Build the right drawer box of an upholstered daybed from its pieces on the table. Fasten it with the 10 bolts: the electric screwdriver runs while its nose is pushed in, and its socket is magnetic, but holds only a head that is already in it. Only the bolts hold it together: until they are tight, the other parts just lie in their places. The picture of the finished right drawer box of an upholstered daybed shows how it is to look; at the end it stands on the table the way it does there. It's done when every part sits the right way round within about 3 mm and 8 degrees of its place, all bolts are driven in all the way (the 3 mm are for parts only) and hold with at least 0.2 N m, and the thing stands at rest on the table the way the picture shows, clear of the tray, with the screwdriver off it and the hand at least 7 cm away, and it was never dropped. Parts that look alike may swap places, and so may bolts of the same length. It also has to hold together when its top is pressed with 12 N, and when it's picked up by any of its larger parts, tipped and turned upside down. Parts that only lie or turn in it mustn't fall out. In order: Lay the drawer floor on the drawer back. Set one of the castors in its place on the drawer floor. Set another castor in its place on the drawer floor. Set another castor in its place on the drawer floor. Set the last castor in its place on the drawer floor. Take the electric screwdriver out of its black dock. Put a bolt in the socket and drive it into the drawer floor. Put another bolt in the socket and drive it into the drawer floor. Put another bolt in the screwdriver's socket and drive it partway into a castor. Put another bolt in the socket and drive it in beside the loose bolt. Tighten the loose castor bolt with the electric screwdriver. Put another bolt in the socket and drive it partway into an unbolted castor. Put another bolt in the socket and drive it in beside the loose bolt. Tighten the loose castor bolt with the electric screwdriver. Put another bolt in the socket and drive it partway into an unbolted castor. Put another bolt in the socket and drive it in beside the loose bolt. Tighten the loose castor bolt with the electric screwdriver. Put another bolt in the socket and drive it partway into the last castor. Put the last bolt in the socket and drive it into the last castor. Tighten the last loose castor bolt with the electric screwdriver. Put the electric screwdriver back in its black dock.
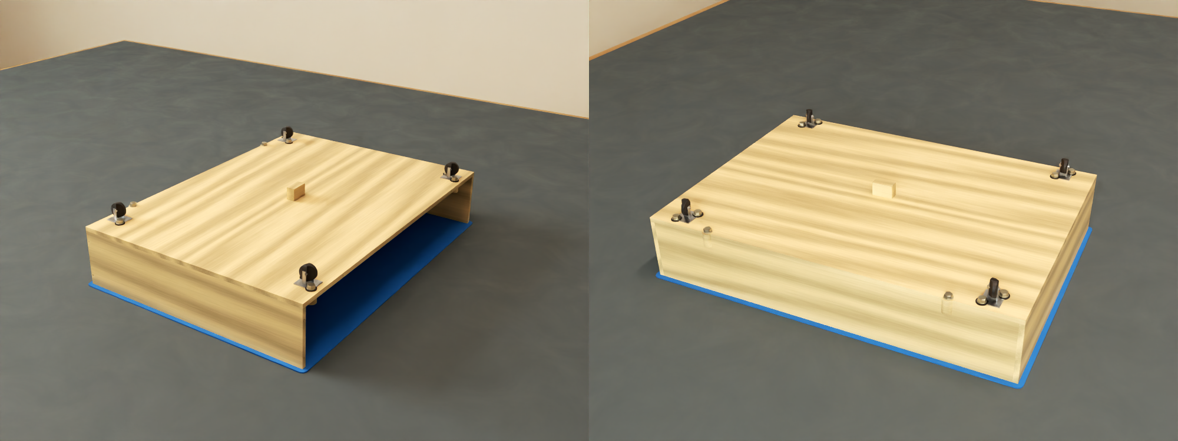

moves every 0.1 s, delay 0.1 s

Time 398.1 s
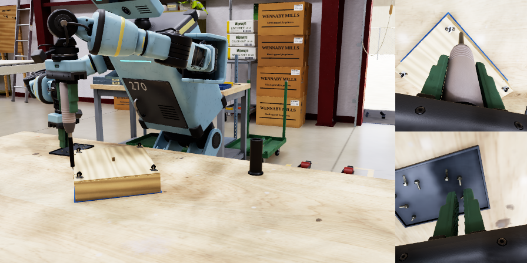C512 R375596609492600503458499409009e331544668 L416544504500600498422501562034e482506541

L502503502
R500501500 L501503502
R501505499 L500503501
R502508498
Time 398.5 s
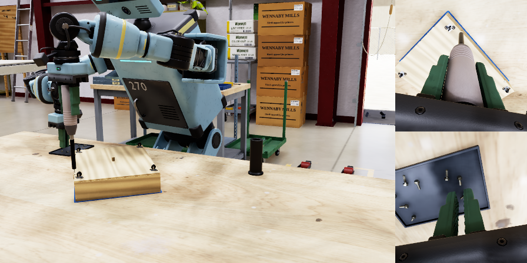C512 R375596609492600503458499409009e331544668 L416546505500600498422501562034e484507540

R503509498 L501501500
R502509498 L501501501
R501508499 L500501501
R500505500
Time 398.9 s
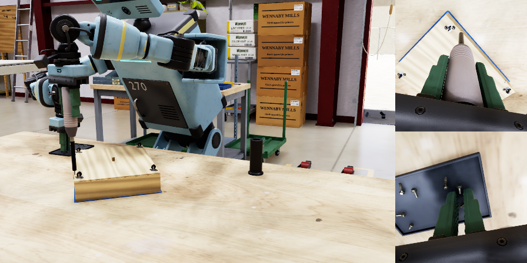C512 R375600608492600503458499409009e332546667 L417547505500600498422501562034e484508540

R500502501 L500500500
L500500500
R500502501501500500491
hold
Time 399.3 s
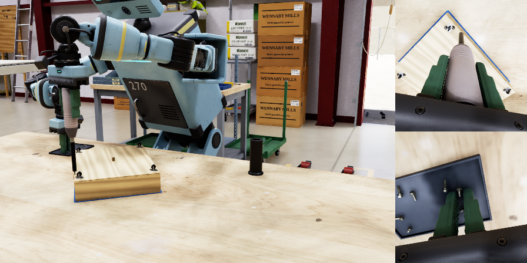C512 R375601608492600503458499409009e333546668 L417548505500600498422501562034e484508540

hold
hold
hold
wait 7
L499500499
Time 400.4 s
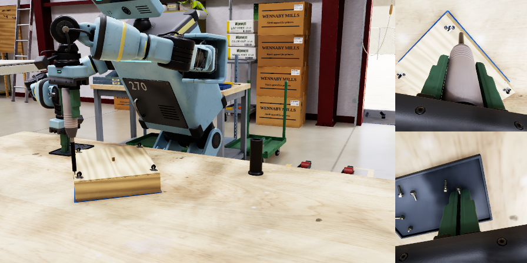C512 R376601608492600503458500409002e333546667 L416548505500600498422501562034e484508540

L499501499
L500502499
L501502499
hold
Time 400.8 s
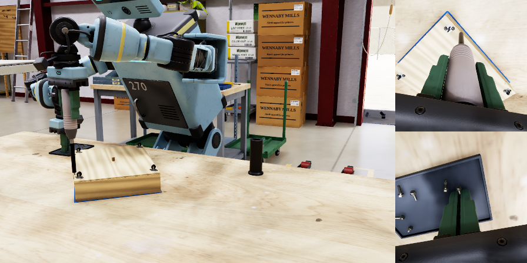C512 R376601608492600503458500409002e333546667 L416549505500600498422501562034e484509540

hold
hold
L499499500
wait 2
R500498500 L500501500
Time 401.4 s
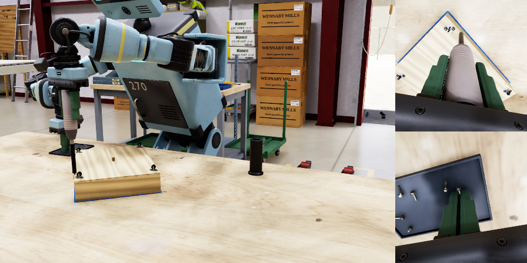C512 R376601608492600503458500409002e333546667 L416549505500600498422501562034e484509540

R501492500 L500503500
R504483498499499497500 L500504500
R508475495497498492500 L500505500
R511476493497497488500 L500505500
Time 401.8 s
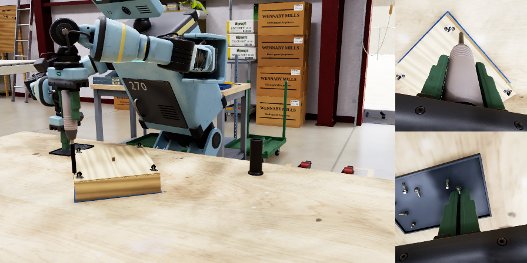C512 R376597608494600503459500409002e332545667 L416549505500600498422501562034e484509540

R513481492496496486500
R515486492496496485500e497499506
R516490492496496484500
R516492491495496484500 L500504500
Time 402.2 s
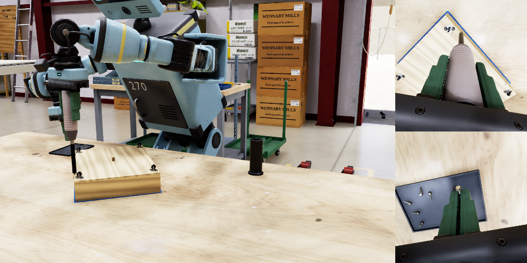C512 R382588605514599497464502407002e331544669 L416549505500600498422501562034e484509540

R516492492495496484500
R515491492495496484500
R515492492496495484500
R515492492496495484500
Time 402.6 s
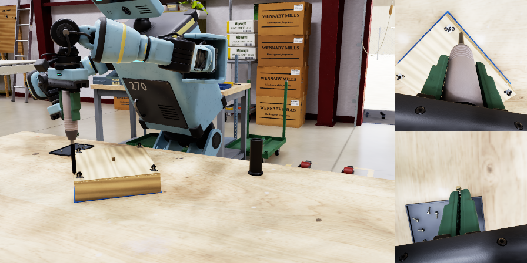C512 R389584601538592492471503404002e331547672 L417550505500600498422501562034e484509540

R516491492495496484500 L500504499
R515491493495496485500
R515490493496496485500
R515490493496496484500 L500504500
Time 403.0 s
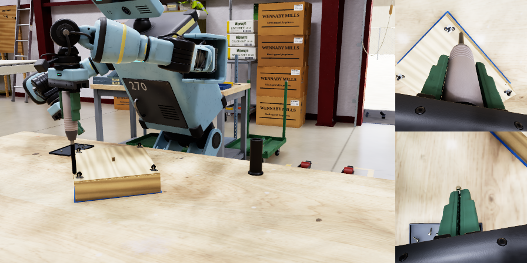C512 R396580598560580489478503402002e333552673 L417550505500600498422501562034e484509540

R515490493496496484500
R512492494496496486500 L500505500
R509493495497497489500
R506496497498499494500
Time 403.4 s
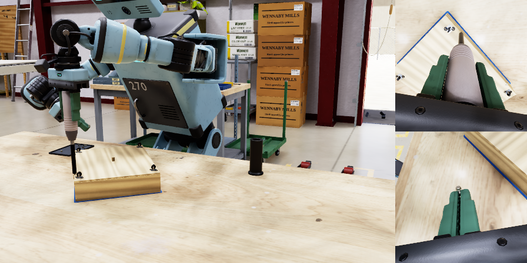C512 R402575595577563489485501401002e336557672 L417550505500600498422501562034e484510540

R502499498499500498500 L499504500
hold
hold
R500500500 L500505499
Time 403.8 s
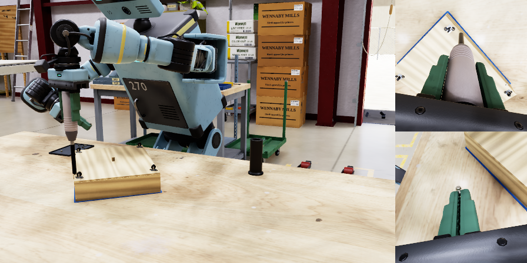C512 R404574594580558489486500401002e337559672 L416550505500600498422501562034e484510540

hold
hold
hold
hold
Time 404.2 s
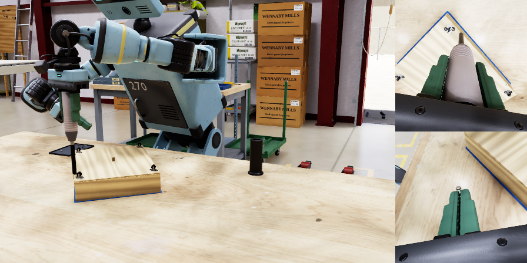C512 R404574594580558489486500401002e337559672 L416550505500600498422501562034e484510540

hold
L500504500
hold
hold
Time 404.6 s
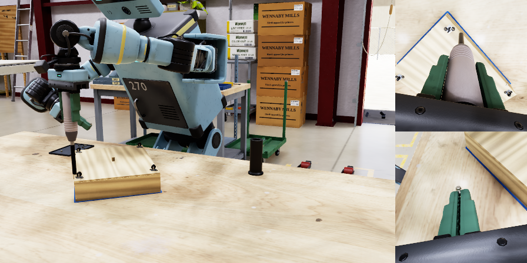C512 R404574594580558489486500401002e337559672 L416550505500600498422501562034e484510540

hold
hold
hold
L500505500
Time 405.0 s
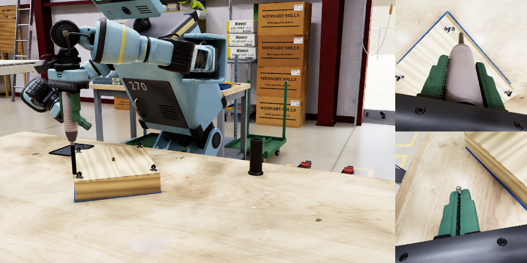C512 R404574594580558489486500401002e337559672 L416550505500600498422501562034e484510540

hold
hold
hold
hold
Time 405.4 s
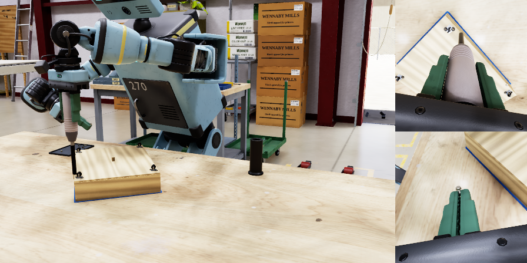C512 R404574594580558489486500401002e337559672 L417550505500600498422501562034e484510540

hold
hold
hold
hold
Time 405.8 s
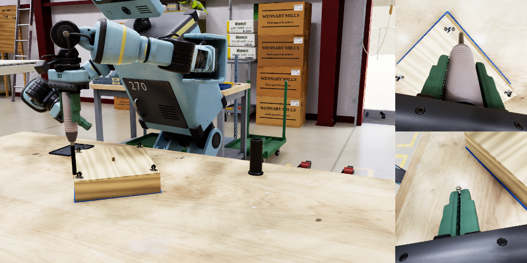C512 R404574594580558489486500401002e337559672 L417550505500600498422501562034e485510540

hold
hold
hold
hold
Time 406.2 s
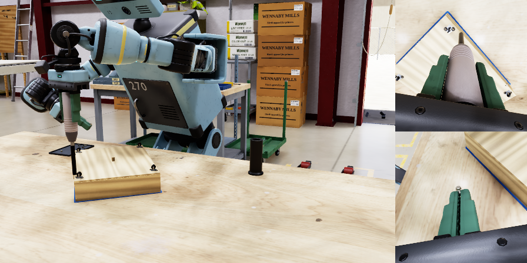C512 R404574594580558489486500401002e337559672 L417550505500600498421501561034e485510540

hold
hold
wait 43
L500501500
L499483501
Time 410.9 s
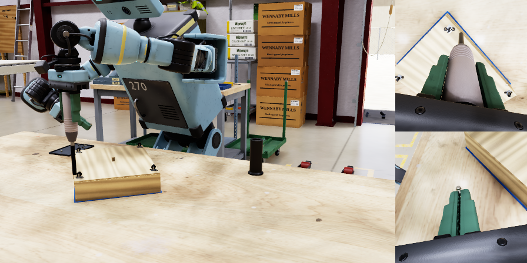C512 R404574594580558489486500401002e337559672 L417550505500600498422501562034e485510540

L499463503
L499461516500500502500
L500476531500500503500e517492497
Re498497500 L502488542501500504500
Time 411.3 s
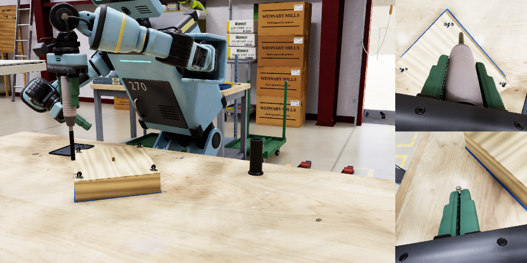C512 R403574594580558489486500401002e337559672 L416539508498600498422500562034e484505541

L502492549502500506500
L501493552501500506500
L501496552501500505500
L500496552502500506500
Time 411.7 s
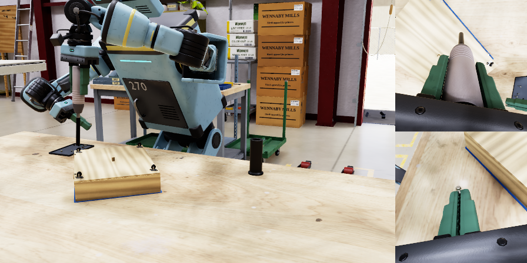C512 R404574594580558489486500401002e337558672 L417535528491600499422494562034e494505539

L501497551502500506500
L502496551502500506500e508499500
Re501500500 L502495551501500506500
L502495551501500506500e501497500
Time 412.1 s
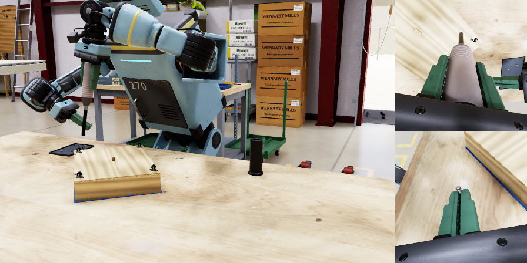C512 R403574594580558489486500401002e337557672 L417533550482598500423486562034e499506538

L502496552502501505500
L502491551501501506500
L503495550501500506500
L501496547502500506500
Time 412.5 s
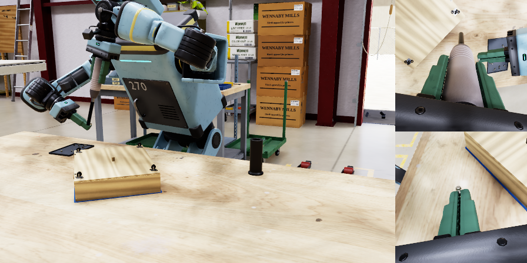C512 R403574594580558489486500401002e337558672 L418531573473596501425479562034e497505538

L499497543502500505500e486492503
Re500500500 L497502529501500503500
L497507515
L498505505501500501500
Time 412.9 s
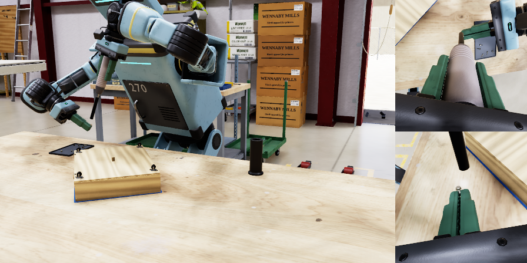C512 R404574594580558489486500401002e337559672 L418531590467594502426473562034e492502540

L500504501
hold
hold
hold
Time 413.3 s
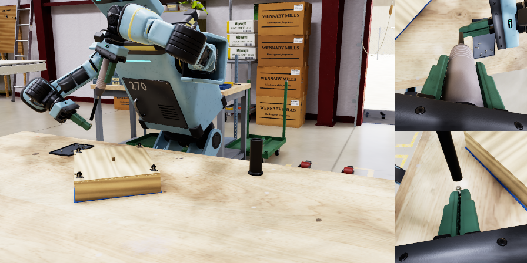C512 R404574594580558489486500401002e337558672 L418532591466594503426471561034e491502540

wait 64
R500498499
R500495498
R501493498
R502493499
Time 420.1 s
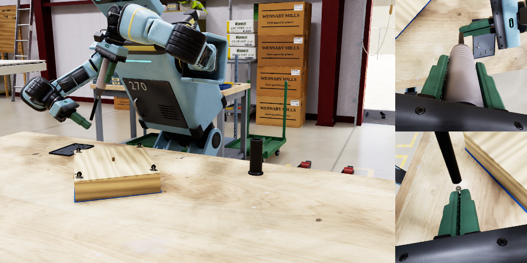C512 R403573593580558489486500401002e337558671 L418532591466594503426472561034e491502540

R502493500
R502495500
R501497500 L500499500498506501500
L500499500495513501500
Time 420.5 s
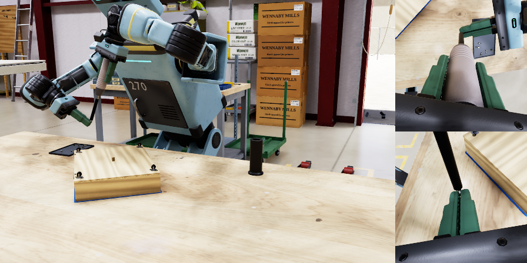C512 R404570593580559489486500401002e337557670 L418532591466594503427472562034e491502540

L500499500494517501500
R501499500 L500499500493518501500
L500499500493517502500
L500499500494517502500
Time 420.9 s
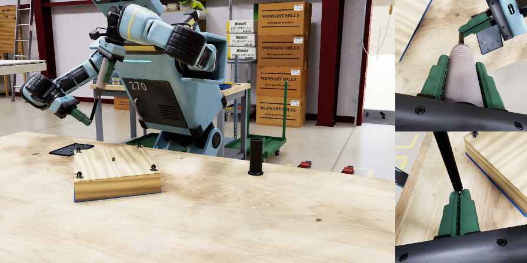C512 R404570593580558489486500401002e337557670 L418532591466594503446478581034e491503540

L499499500494517501500
R500500500 L499499500494517501500
L500499500494517502500
L500499500494518502500
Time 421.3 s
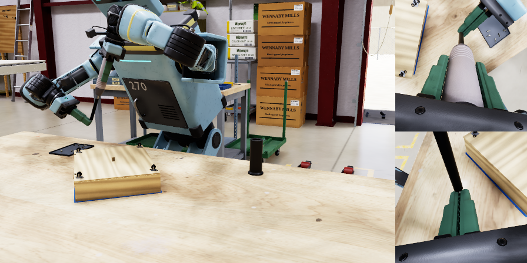C512 R404570593580558489486500401001e337557670 L418532591466594503470486594034e490504539

L500499500494518502500
L500499500494517502500
L500499500494517502500
L500498500494516501500
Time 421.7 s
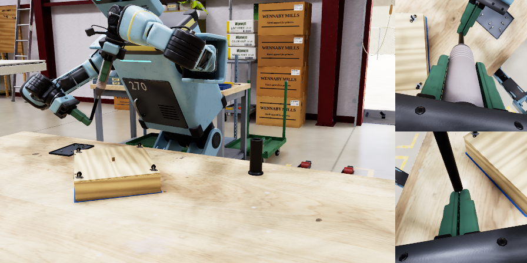C512 R404570593580558489486500401001e337556670 L418532591465594503496495600034e490505539

L500498500498505501500
R500500500 L499499500503491500500
L499499500506484500500
L500499501506483500500
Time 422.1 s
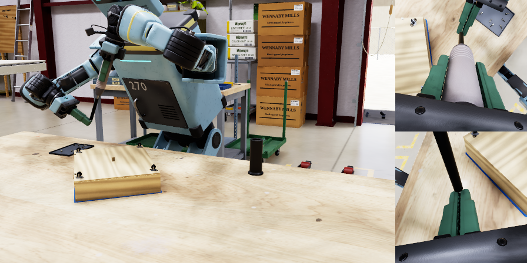C512 R404570593580558489486500401001e337556670 L418532591465594503497495600034e490506539

R500500500 L500499501504488501500
R500501500
R500502500
hold
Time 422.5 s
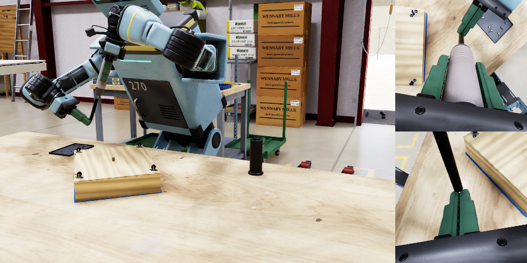C512 R404570593580558489486500401001e337556670 L418532591465594503483491598034e490505539

hold
hold
hold
hold
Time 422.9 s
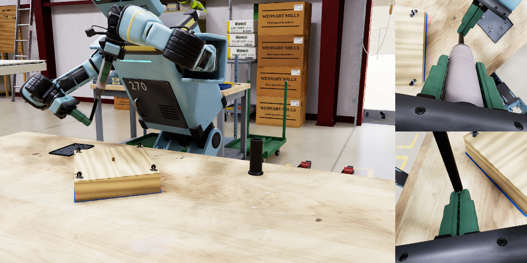C512 R404570593581558489486500401001e337557670 L418532591465594503483491598034e490505539

R500500500 L500498500500503501500
R501498500 L500498500498506501500
L500499500498505501500
R501498500
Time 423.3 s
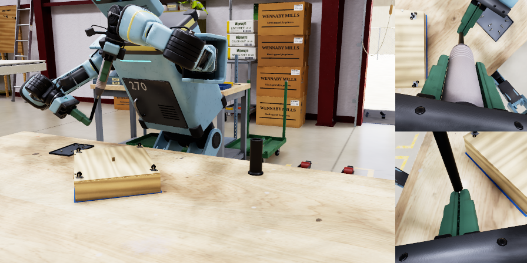C512 R404570593580558489486500401001e337557670 L418532591465594503488493599034e490505539

hold
hold
R501499500
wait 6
R501500500500499499514
